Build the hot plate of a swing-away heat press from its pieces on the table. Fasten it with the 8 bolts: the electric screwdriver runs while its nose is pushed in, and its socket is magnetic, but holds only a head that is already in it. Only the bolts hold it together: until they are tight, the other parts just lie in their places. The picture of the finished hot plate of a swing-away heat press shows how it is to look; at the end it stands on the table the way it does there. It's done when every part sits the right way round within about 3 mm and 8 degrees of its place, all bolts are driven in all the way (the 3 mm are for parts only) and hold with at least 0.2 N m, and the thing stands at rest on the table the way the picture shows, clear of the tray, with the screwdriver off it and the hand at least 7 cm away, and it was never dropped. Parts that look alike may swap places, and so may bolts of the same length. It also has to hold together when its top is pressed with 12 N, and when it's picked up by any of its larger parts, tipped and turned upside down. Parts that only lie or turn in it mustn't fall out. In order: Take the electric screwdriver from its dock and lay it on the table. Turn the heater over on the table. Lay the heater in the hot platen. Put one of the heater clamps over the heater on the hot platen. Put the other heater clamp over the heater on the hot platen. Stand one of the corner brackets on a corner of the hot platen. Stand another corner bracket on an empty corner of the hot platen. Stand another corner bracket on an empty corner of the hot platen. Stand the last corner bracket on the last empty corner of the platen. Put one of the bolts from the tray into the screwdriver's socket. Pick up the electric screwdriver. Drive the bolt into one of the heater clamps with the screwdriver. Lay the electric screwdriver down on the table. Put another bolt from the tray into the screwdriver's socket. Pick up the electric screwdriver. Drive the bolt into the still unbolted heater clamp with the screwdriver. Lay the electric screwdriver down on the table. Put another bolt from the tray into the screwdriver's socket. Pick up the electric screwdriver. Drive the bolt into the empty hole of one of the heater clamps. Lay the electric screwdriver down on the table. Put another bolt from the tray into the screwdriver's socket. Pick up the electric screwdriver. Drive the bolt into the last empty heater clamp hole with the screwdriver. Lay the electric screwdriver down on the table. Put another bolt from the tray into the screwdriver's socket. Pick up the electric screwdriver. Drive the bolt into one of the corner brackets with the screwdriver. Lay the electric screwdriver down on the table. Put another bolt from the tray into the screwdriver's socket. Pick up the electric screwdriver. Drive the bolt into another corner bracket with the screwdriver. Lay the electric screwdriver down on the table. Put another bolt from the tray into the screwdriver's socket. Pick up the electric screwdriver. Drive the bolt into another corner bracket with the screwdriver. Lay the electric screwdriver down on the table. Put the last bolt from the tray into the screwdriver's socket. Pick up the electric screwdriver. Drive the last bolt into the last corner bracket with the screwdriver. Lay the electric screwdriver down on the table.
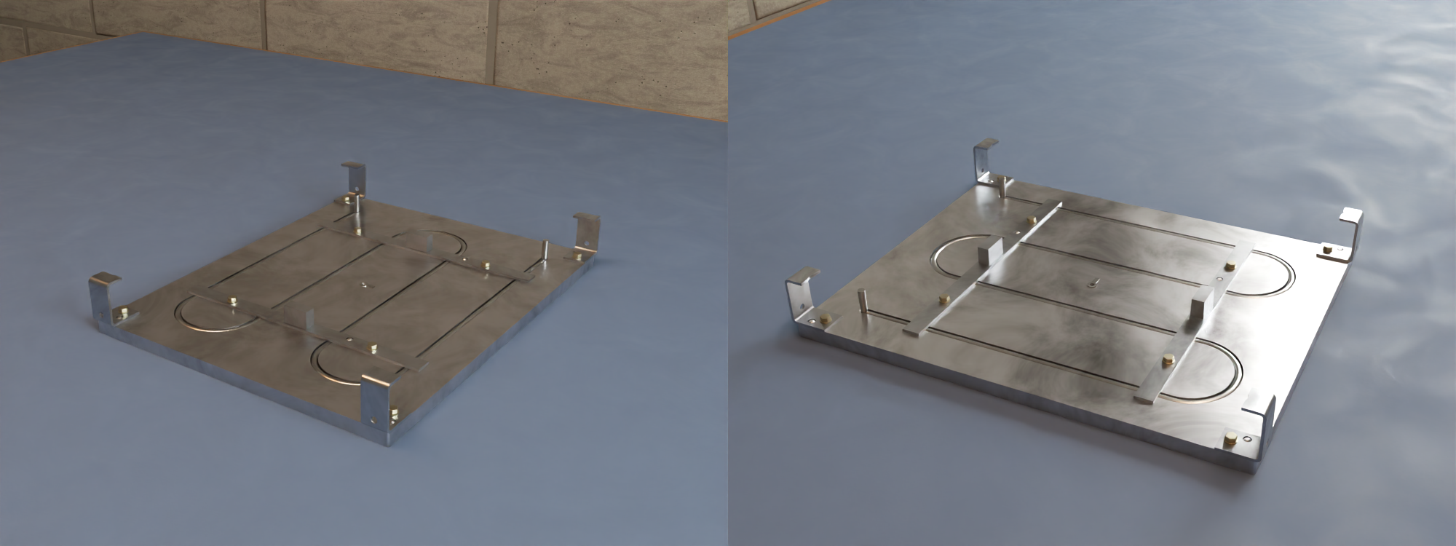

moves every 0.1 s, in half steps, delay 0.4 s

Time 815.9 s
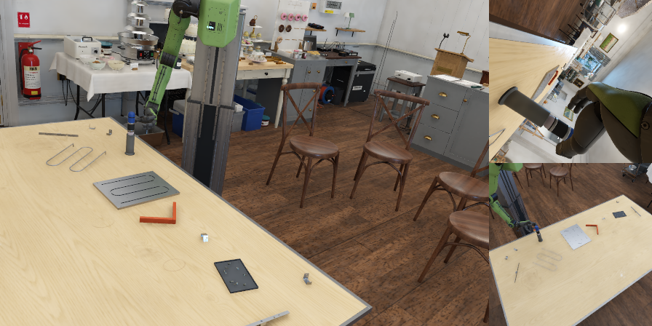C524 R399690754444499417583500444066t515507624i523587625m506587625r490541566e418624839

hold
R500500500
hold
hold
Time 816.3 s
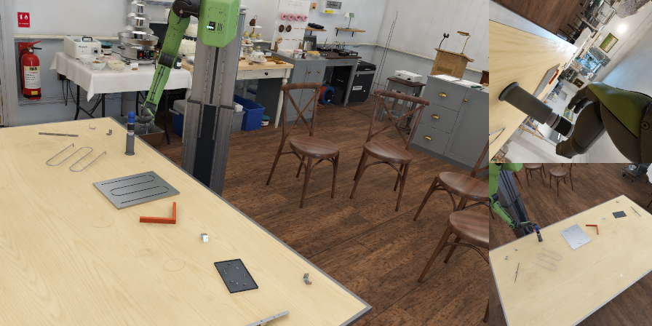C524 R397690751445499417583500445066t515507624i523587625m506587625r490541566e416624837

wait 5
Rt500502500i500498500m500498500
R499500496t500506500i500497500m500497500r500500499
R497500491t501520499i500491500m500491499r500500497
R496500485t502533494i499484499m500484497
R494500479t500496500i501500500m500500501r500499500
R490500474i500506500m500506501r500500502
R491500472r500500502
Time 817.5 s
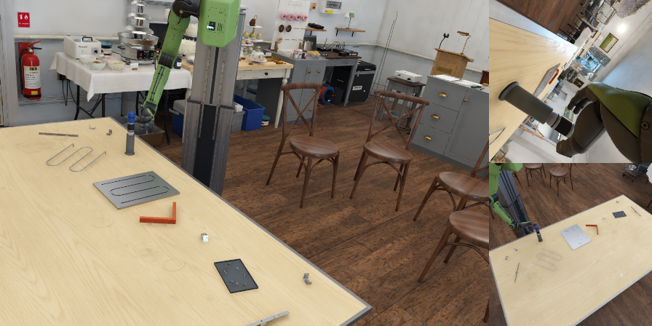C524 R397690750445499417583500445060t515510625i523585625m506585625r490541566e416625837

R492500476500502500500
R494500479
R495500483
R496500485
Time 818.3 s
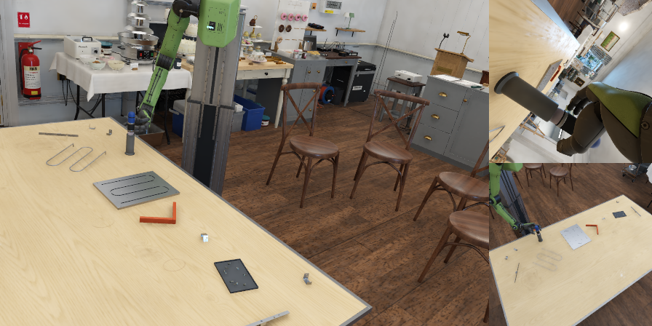C524 R393690742444499417583500444058t515510625i523584625m506583625r490540566e414627831

hold
Rt500502500i500499500m500499500
Rt500506500i500495500m500495500
hold
Rt500505500i500495500m500495500
Ri500498500m500499500
Rt501513498i500494499m500494499r500500498
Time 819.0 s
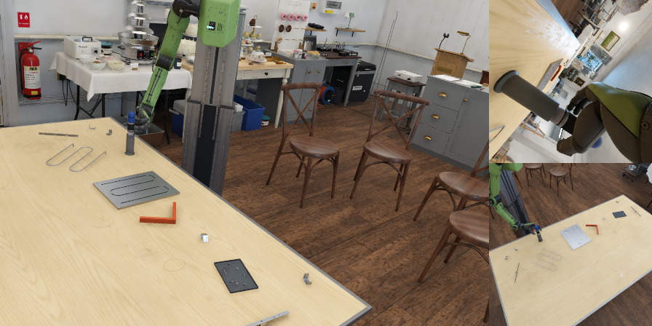C524 R393690741443499417583500443057t515511625i523583625m506583625r490540566e414627830

Rt501523495i499489498m500489497r500500497
Rt501522495i499489498m500489497r500500497
Rt502521493i499488498m500488497r500500497
Rt502521493i499488498m500488497r500500497
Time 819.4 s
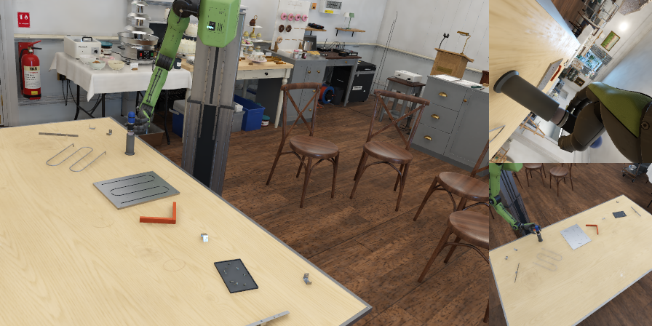C524 R393690741444499417583500444046t515517625i523578625m506578625r490540566e414627831

Rt502522493i499487498m499487497
Rt502523492i499486497m499487496r500501497
Rt502525491m499486496
Rm500487496r500501497
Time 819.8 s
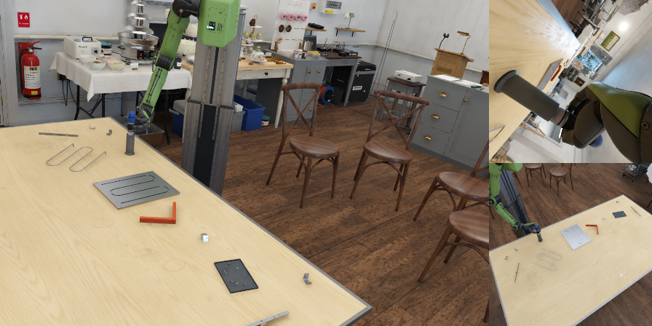C524 R393690741444499417583500444027t516529623i523570624m506571624r490540562e414627831

hold
Rr500501498
hold
Rr500501499
hold
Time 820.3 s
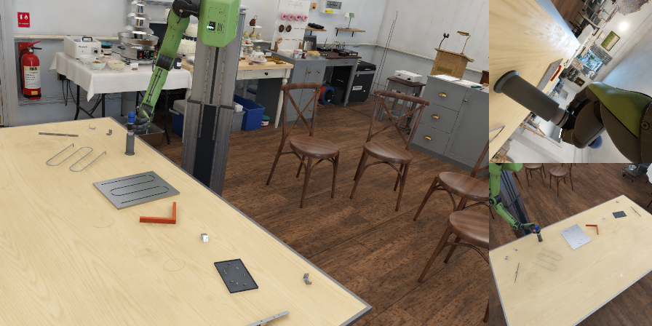C524 R393690741444499417583500444026t516529623i523570625m506570625r490542558e414627831

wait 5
R500496500
R500486500500498500500
R498474500500494500500
R498460502500492500500
R498450502500490500500
R498446500500488500500
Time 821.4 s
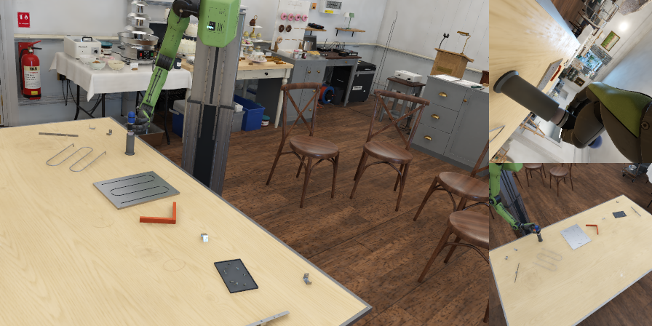C524 R393690741444499417583500444026t516529623i523570625m506570625r490543556e414627831

R496446499500488500500
R498446500498486500500
R500446500498484500500
R500444500498482500500
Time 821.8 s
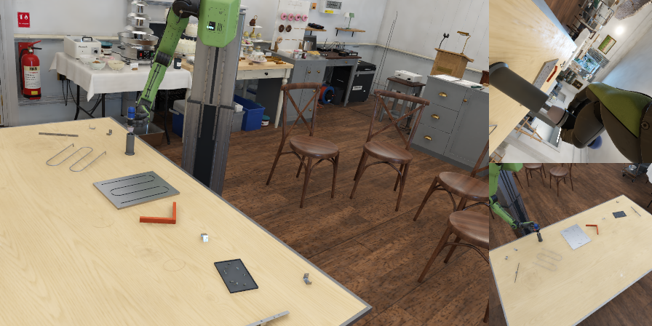C524 R393683741448500415585500448026t517528623i523570625m506569624r490543556e410623837

R498446502498482500500
R497448504498480500500
R498454502500480500500
R498464500500484500500t500525491
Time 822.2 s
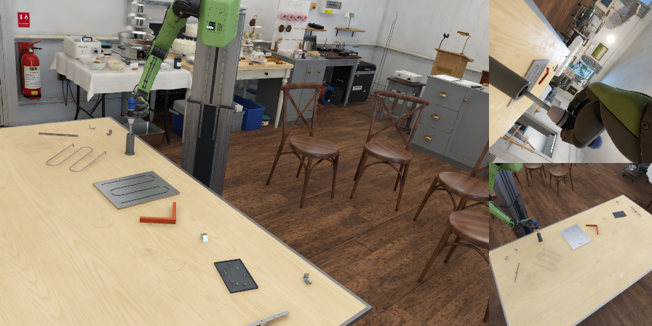C524 R393672741457500410590500457026t517528623i523569625m506569624r490543556e402616843

R500476500500488500500
hold
R502496500
hold
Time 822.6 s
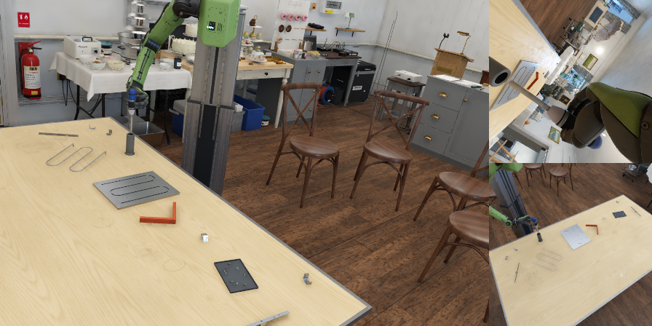C524 R393661741470500405595499470026t517528623i523569625m506569624r490543556e391608845

hold
hold
hold
hold
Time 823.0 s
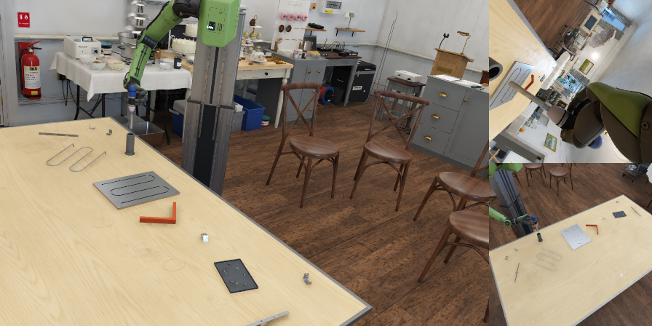C524 R393658741475500403597499475026t516528623i523569625m506569624r490543556e388605845

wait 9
Ri499487497
Rt500525491
hold
hold
hold
hold
hold
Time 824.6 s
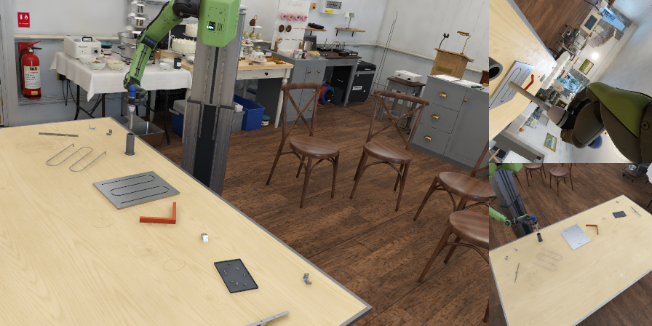C524 R393658741475500403597499475026t516528623i523569625m506569624r490543556e388605845

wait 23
R500496500500498502500
R500478502496490501500
R498466500492484499500
R483484491505490497500
R467512480519500493500
R460532475528510493500
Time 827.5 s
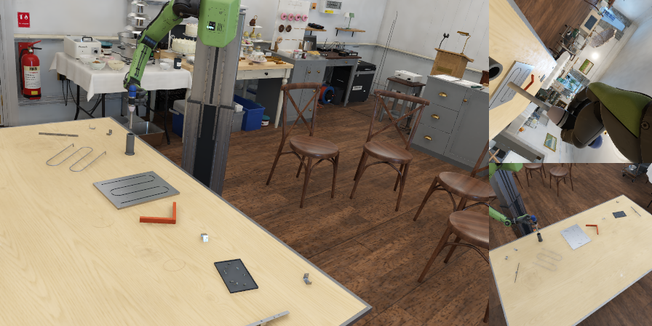C524 R393658741475500403597500475026t516528623i523569625m506569625r490543556e388605845

R460538475532518491500
R459540479532520489500
R458538483530522489500
R460536487528522489500
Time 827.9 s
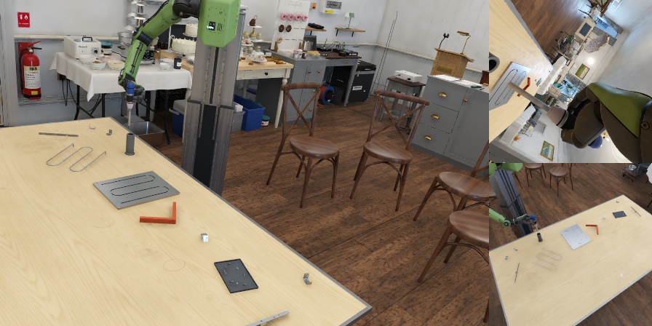C524 R389656739481504402598498481026t516528623i523569625m506569625r490543556e381601842

R462532487525524486500
R464530488523526486500
R465528490523526484500
R467526492521528483500
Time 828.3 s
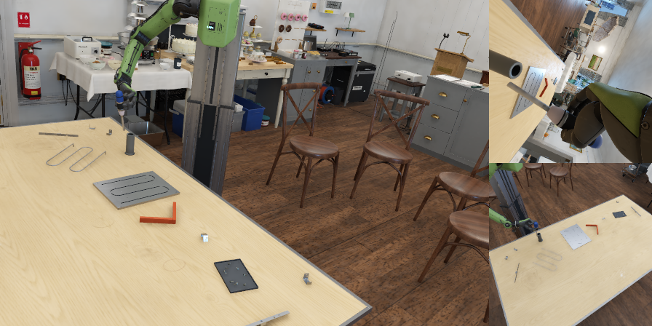C524 R380665735470527408595496468026t516528623i523569625m506569625r490543556e379601839

R469524493519528483500
R470524495517530483500
R470522495515530482500
R470520497513530482500
